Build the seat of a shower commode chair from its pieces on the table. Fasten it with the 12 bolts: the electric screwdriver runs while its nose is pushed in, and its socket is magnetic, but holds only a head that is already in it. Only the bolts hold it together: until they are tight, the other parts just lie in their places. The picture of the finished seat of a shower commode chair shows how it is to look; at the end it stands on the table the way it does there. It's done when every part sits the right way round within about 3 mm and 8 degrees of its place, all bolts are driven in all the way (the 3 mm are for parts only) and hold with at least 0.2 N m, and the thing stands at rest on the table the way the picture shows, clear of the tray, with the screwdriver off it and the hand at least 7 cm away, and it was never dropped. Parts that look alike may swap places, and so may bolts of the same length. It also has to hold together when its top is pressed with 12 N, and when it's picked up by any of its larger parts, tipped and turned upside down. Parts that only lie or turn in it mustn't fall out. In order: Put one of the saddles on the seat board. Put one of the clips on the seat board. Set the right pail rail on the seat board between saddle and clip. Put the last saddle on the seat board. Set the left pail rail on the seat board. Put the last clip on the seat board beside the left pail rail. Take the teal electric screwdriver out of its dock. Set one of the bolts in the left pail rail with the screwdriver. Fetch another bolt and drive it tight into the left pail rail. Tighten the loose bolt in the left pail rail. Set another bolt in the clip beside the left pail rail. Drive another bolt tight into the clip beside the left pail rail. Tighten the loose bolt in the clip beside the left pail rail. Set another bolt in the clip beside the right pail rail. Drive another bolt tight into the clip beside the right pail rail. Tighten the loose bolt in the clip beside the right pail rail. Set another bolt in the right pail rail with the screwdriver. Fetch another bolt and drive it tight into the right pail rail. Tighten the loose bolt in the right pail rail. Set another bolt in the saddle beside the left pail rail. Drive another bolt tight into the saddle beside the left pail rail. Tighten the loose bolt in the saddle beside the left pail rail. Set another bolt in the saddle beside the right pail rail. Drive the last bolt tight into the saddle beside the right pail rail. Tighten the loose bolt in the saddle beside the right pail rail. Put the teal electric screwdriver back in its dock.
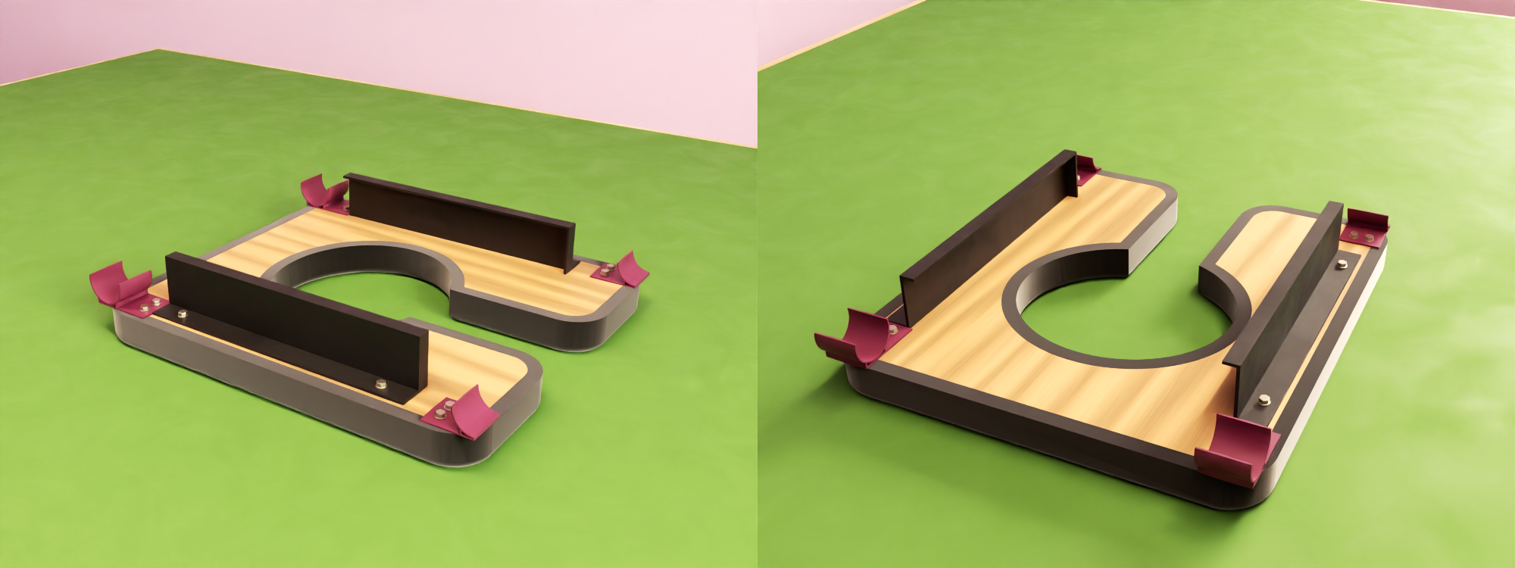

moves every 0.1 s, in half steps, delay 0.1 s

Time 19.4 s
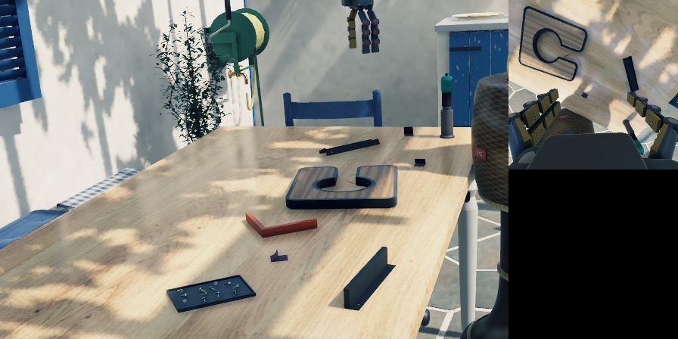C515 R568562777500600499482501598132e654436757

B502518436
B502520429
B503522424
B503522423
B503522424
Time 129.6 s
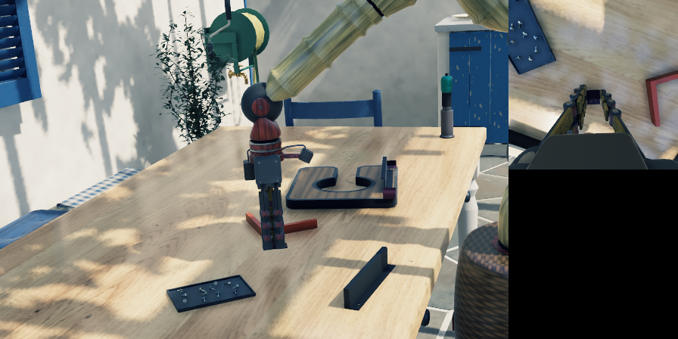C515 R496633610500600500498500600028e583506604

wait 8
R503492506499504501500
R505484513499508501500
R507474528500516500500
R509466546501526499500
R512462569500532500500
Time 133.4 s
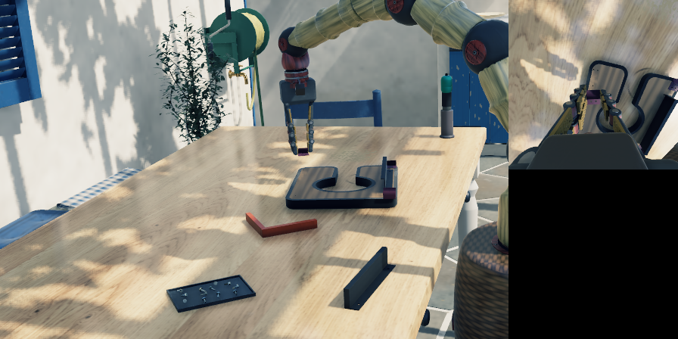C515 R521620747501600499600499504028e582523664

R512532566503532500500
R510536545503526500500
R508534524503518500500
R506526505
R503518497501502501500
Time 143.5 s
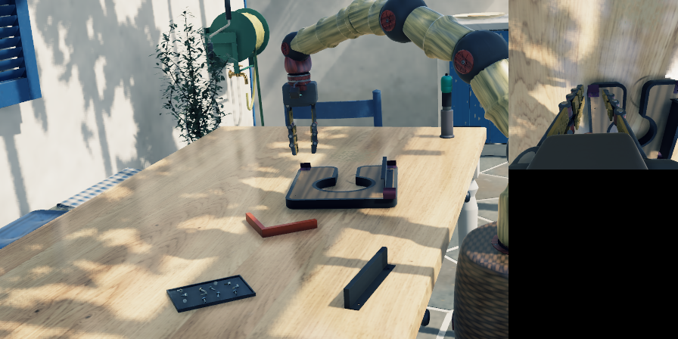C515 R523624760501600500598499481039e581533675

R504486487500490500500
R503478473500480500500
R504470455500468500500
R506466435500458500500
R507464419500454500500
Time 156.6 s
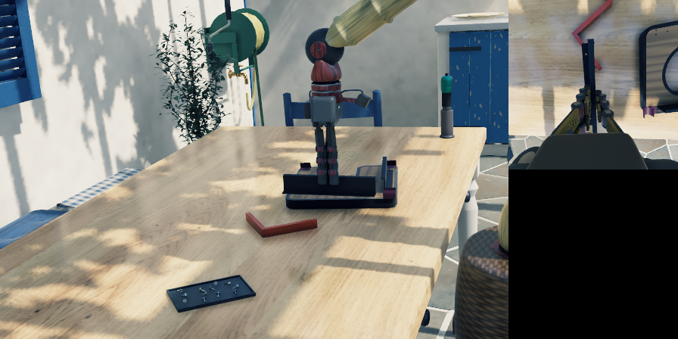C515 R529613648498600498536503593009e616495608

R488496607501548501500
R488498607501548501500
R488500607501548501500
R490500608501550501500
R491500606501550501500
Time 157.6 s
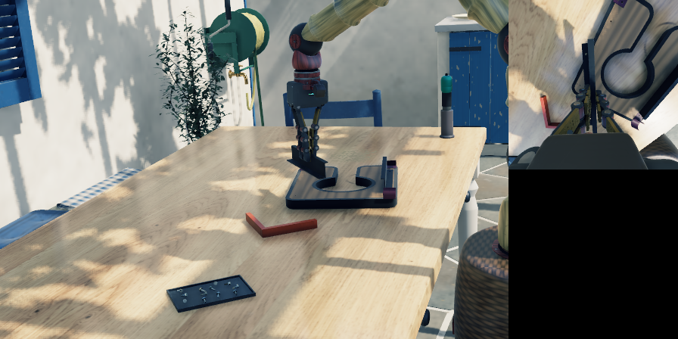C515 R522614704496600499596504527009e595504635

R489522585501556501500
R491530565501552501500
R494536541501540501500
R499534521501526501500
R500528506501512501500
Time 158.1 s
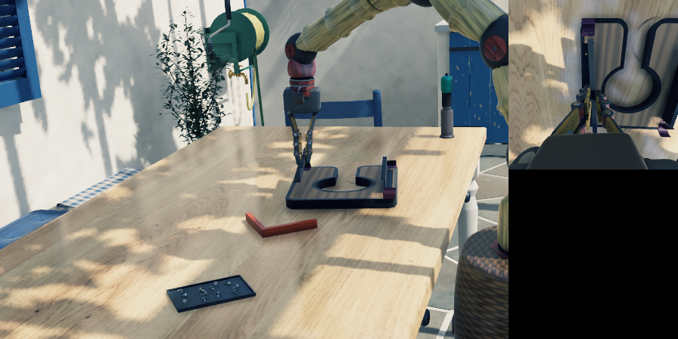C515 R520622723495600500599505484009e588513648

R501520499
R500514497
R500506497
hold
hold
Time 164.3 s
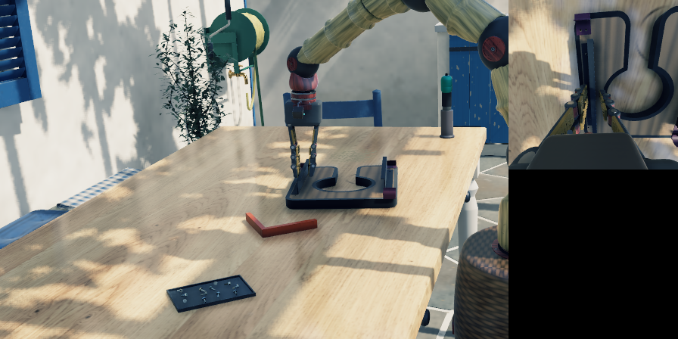C515 R520629723495600501598506480025e587515651

R503462497
R506454497
R504456498
R503468497
R501482496
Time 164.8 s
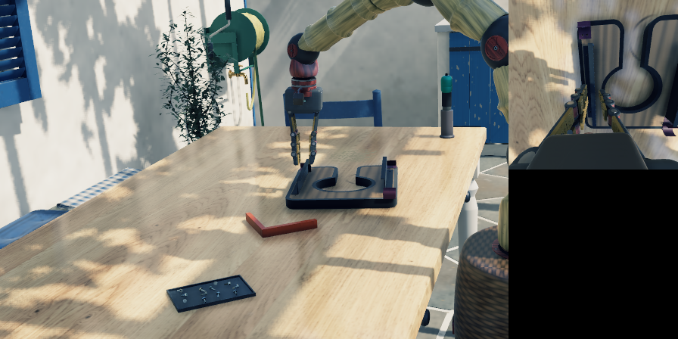C515 R521620723494600501598506480025e589513648

hold
R501496499
hold
hold
hold
hold
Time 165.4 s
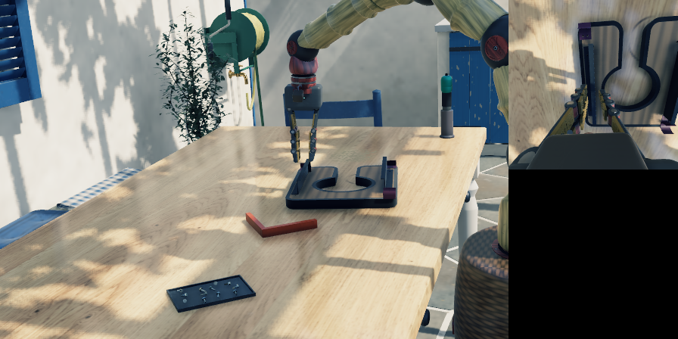C515 R521619723495600501598506480025e589512648

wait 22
R501496496500498500517
R500490489500494500500
R499482477500488500500
R497470456501478499500
R495464435501470499500
R496464414501466499500
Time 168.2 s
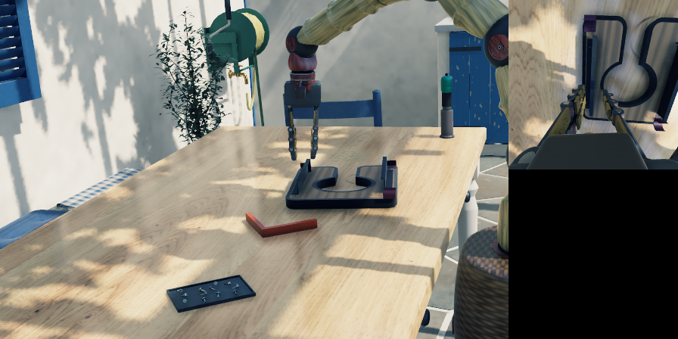C515 R520616717495600501600505492040e590510645

R497468401500464500500
R495474394500466500500
R495482391499468499500
R493488390499468499500
R493490387499470499500
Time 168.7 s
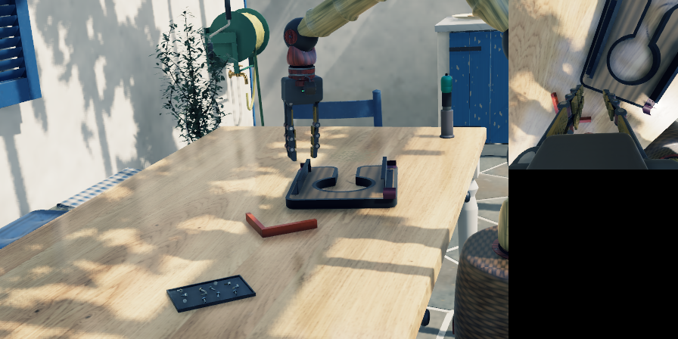C515 R518609690495600500597504523042e597502629

R495492388499472499500
R498494391499472499500
R498496394499472499500
R496496395497472500500
R494496396497474500500
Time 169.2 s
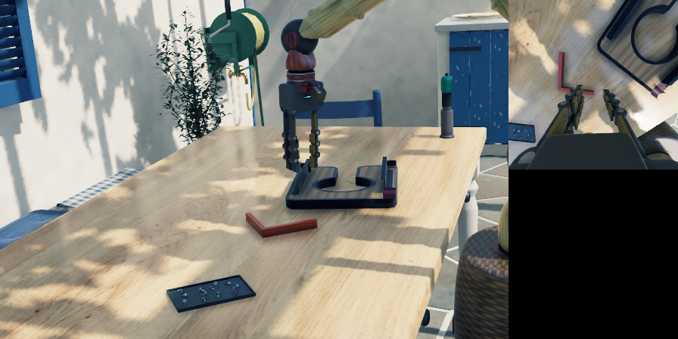C515 R517608661496600500588503548042e603498616

R494496398499474499500
R494498398499474499500
R494500396497474500500
R495498394497474500500
R495496394497474500500
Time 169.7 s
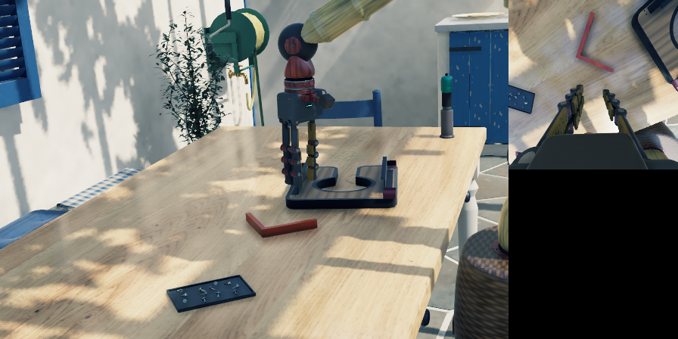C515 R514608634497600500574503568042e608496608

R494500396499474499500
R492502397499474499500
R495502397497476500500
R496500395497476500500
R495500394499474501500
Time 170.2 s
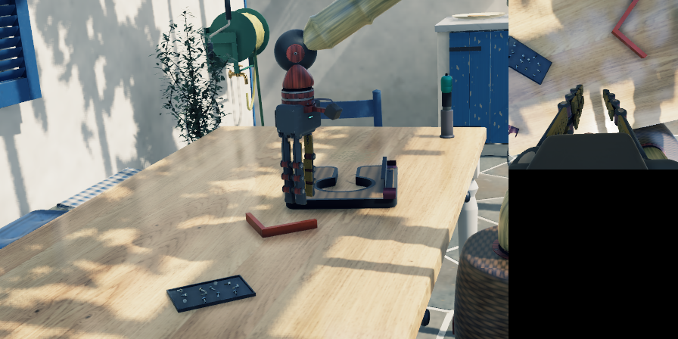C515 R512609603498600500554501584042e609495602

R492504394497474500500
R492506394497474500500
R492508394497474500500
R493508393497474500500
R495506391497474500500
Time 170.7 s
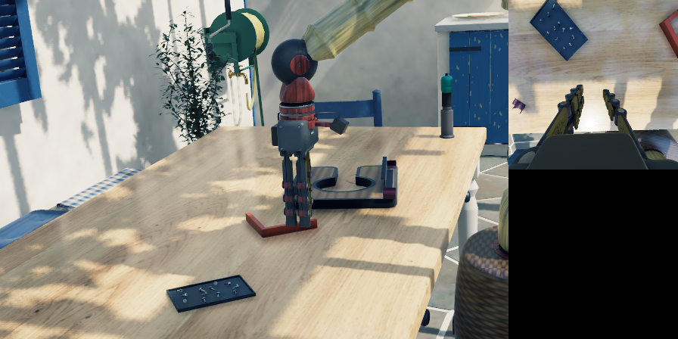C515 R510611578499600500534501594042e605496597

R496506393497474500500
R496506393497472500500
R493508393500472500500
R492512394500472500500
R494514396497470500500
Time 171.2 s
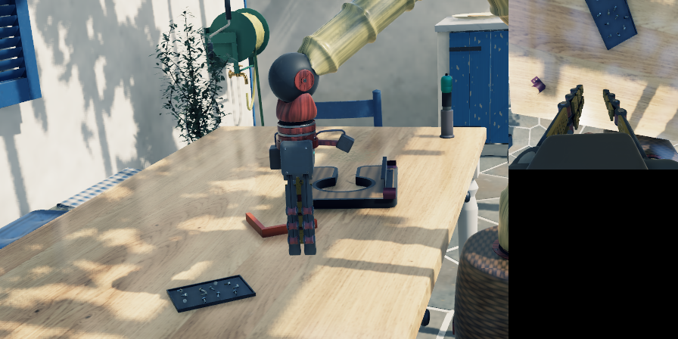C515 R508614549499600500510500600042e598499588

R496514398497470500500
R496516398497470500500
R496520398497468500500
R497526404499466501500
R497532412500466500500
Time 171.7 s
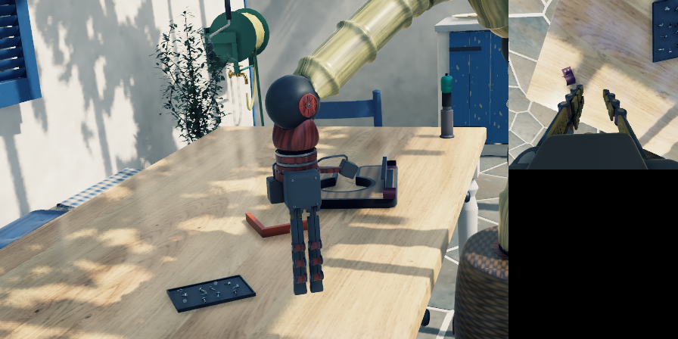C515 R507620519500600500478500598042e587506572

R496538431500468500500
R495542449497474500500
R499538472497484500500
R501532487499492501500
R503522497
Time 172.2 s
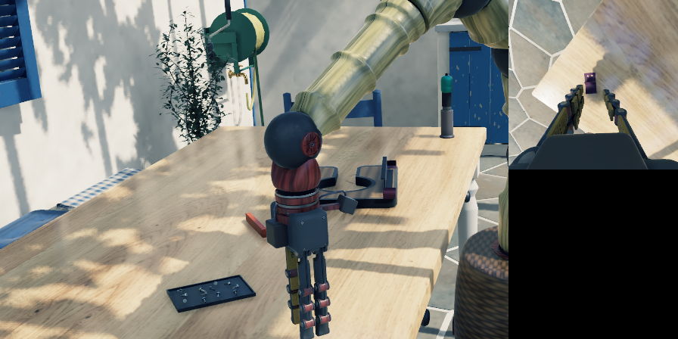C515 R506630507500600501459500591042e581513563

R503512500
R501502501
hold
hold
hold
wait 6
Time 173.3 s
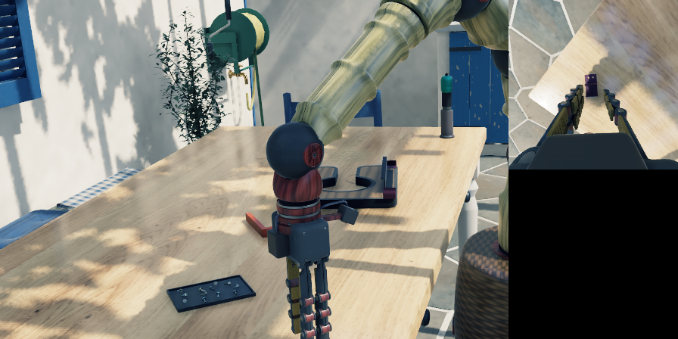C515 R506632507500600500459500591042e580513563

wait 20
R503498500
R503500500500498500500
R501502499
R503506497499498499500
R504510496
R503512497
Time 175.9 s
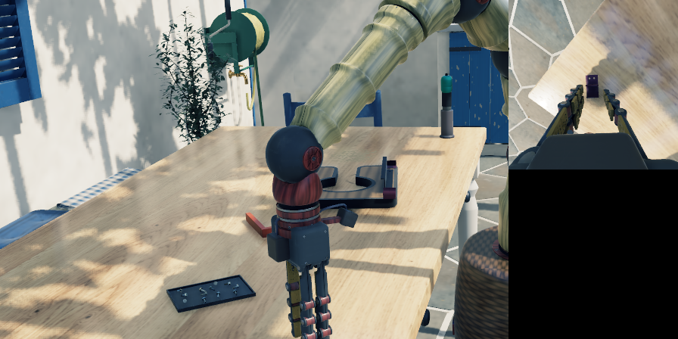C515 R506634506501600500458500591042e580514563

R501514499500498500500
R503516500
R501518501500500500500
R503512503
R503508503
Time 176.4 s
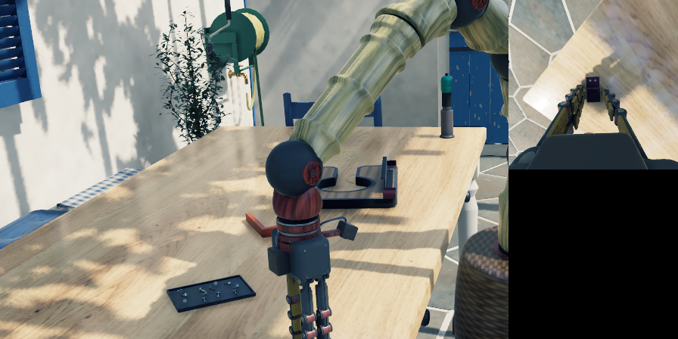C515 R506639506501600500457500590042e578516561

hold
hold
R503496500500500500460
R503496500500500500460
R501496501500500500460
hold
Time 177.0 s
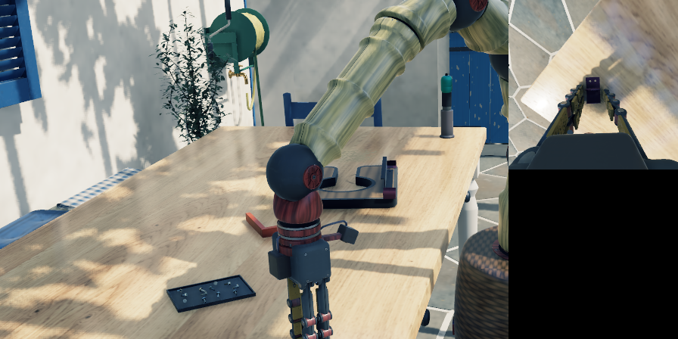C515 R506640506501600500457500590039e578517561

R501496501500500500465
hold
hold
hold
hold
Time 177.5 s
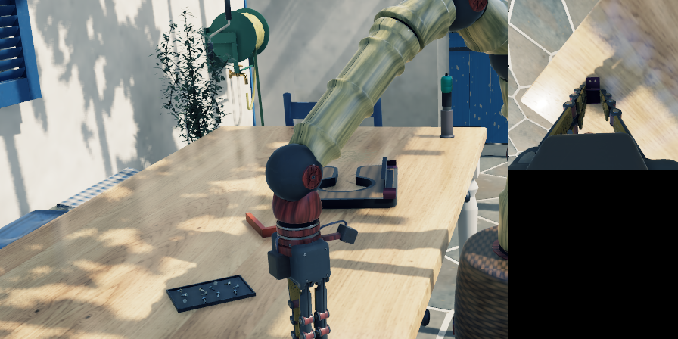C515 R506640506501600500457500590029e578517561

hold
R503494500
R503482503
R503466503
R501462501
R503468500
R503480500
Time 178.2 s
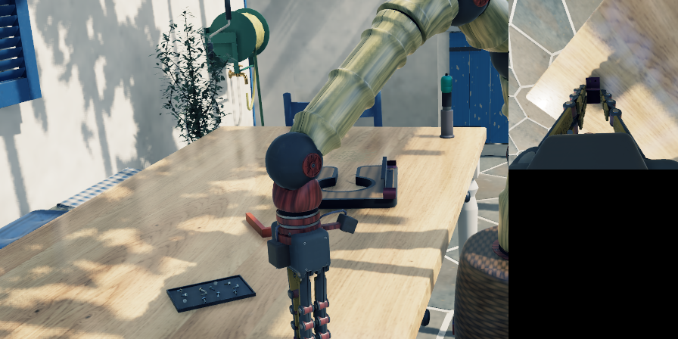C515 R506635506501600500457501590029e579515562

hold
hold
hold
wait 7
R502494504499502501500
R502486513499508501500
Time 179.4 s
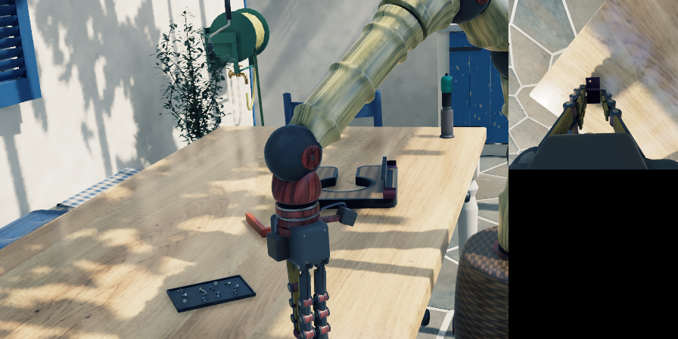C515 R506633506501600500457500590029e580514562

R504474528500518500500
R505462548500528500500
R504458569500536500500
R506462590500540500500
R505468603501540501500
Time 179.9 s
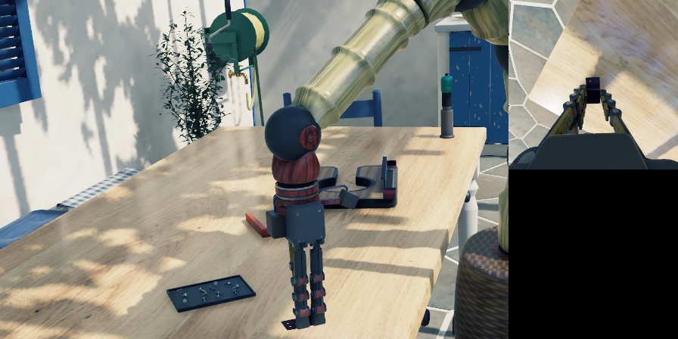C515 R506627515500600499476501597029e584509569

R501470605501538501500
R499470603503536500500
R502474603503534500500
R505480603503534500500
R505482603500532500500
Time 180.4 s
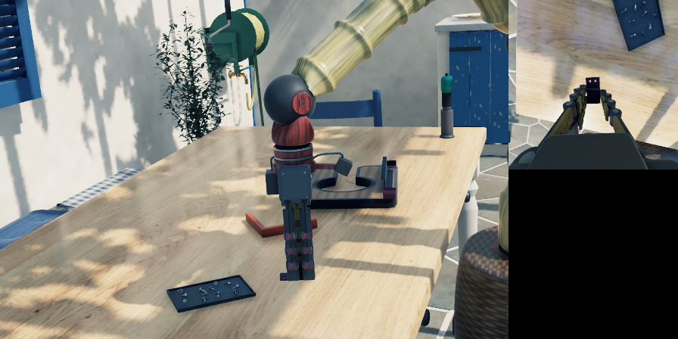C515 R507619546499600499513501599029e593501585

R502482603500532500500
R501482605503532500500
R502484606503532500500e515500531
R504488605503530500500
R505490606503530500500
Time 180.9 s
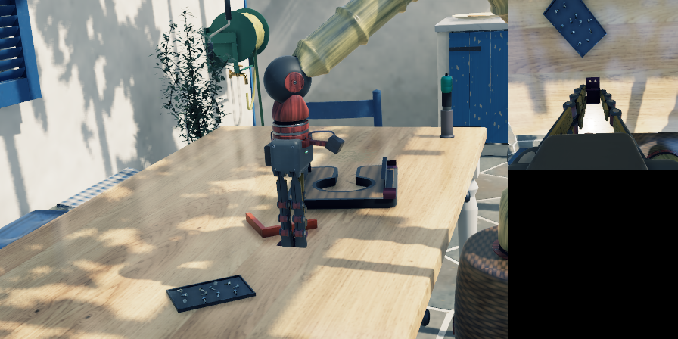C515 R507616570499600498539502592029e599499593

R502488606501530501500
R502490606501530501500
R502488606503530500500
R502488609503530500500
R504490607503530500500
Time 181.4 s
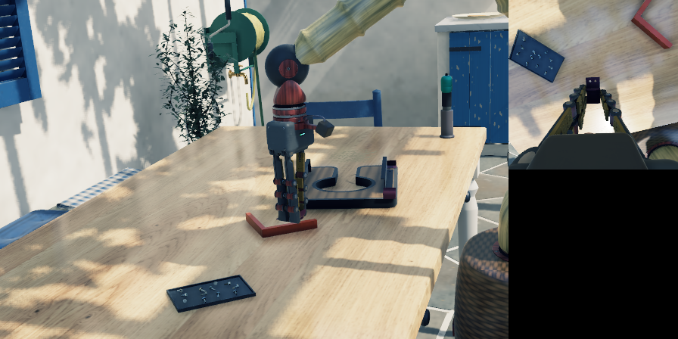C515 R508614598499600498563502578029e603498601

R505492606503530500500
R504492605503530500500
R502492606501532501500
R501494605501532501500
R501496605503530500500
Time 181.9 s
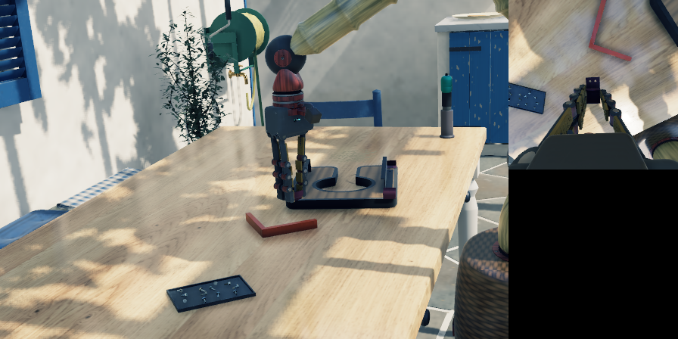C515 R508612629498600499584503554029e602498609

R501496605503530500500
R498496605501532501500
R502498606501534501500
R504500607503534500500
R504504607503536500500
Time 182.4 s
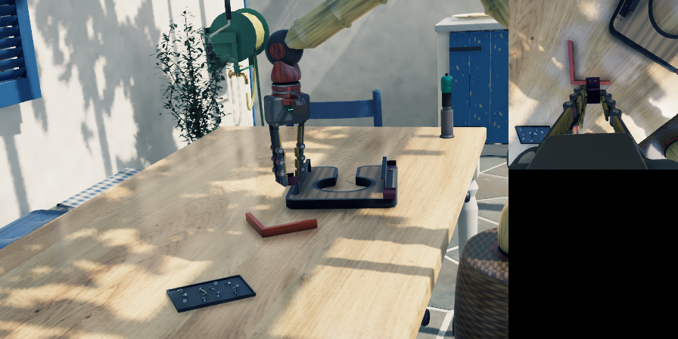C515 R508612653497600499595503530029e598500615

R504512607501538501500
R505520603501540501500
R505530592503540500500
R503538573503536500500
R500544552501528501500
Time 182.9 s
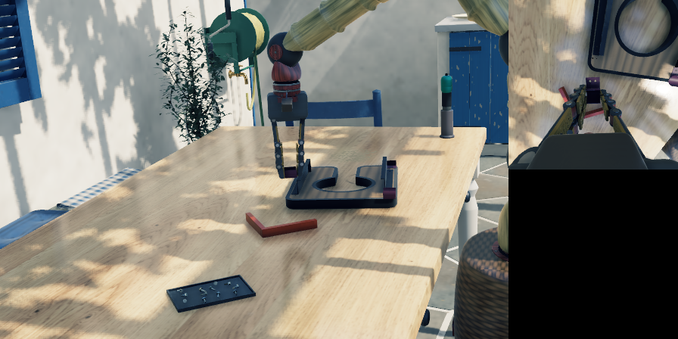C515 R510617680497600500600503495029e591504627

R500546527503518503500
R497542509
R499534499503502500500
R499524499
R500514500
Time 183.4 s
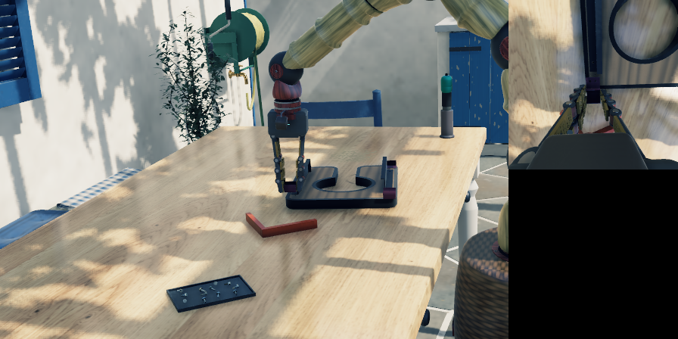C515 R509629687497600501598503481029e586509633

R503506500
R503500500
hold
hold
hold
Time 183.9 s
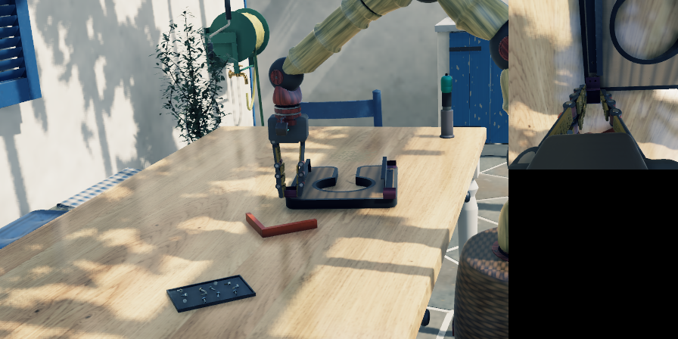C515 R509631688497600501598503481029e586510633

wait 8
R501498501
R502500504497500500500
R502502504
R502504504
R503504503
R503504500
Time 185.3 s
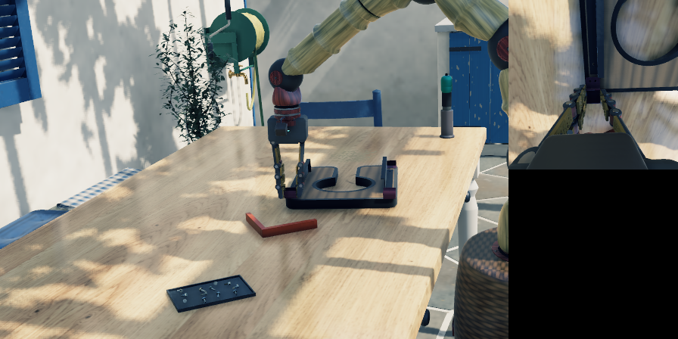C515 R509632689497600500598503481029e585511635

R503502500
R503500500
R503498503
hold
R501498501
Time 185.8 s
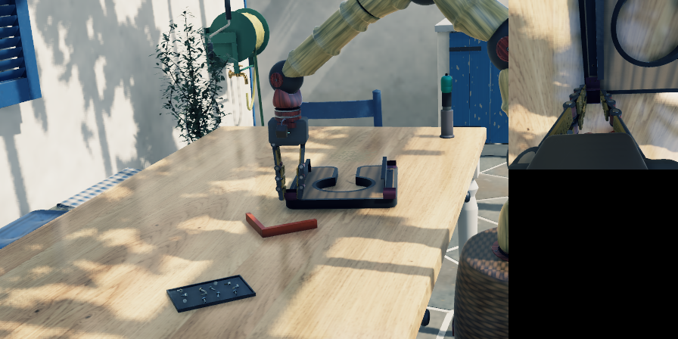C515 R510633689497600500598503481029e585511635

hold
R501498499
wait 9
R503498500500498500500
R504498498500496500500
hold
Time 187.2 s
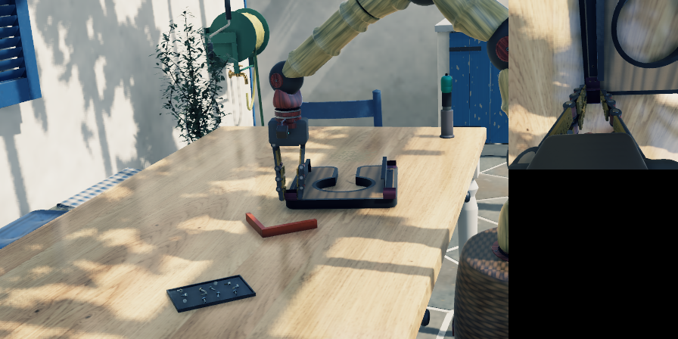C515 R510634689497600500598503481029e584511635

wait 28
R501498499500500500514
R501498499500500500510
hold
hold
hold
R500496500
